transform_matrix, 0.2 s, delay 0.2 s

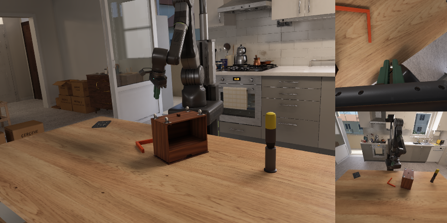R 338 -96 246, -23 -30 -93, -54 -75 38, 6. Base. Camera 1608 633 503, -86 -45 -23, -45 89 -7
matrix: 0.811 -0.536 -0.233 0.338 -0.584 -0.754 -0.299 -0.096 -0.016 0.379 -0.925 0.246; gripper: 0.006
base: 0.000 0.000 0.000

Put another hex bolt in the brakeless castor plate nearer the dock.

matrix: 0.927 -0.317 -0.201 0.366 -0.354 -0.918 -0.182 -0.012 -0.127 0.240 -0.963 0.254; gripper: 0.000
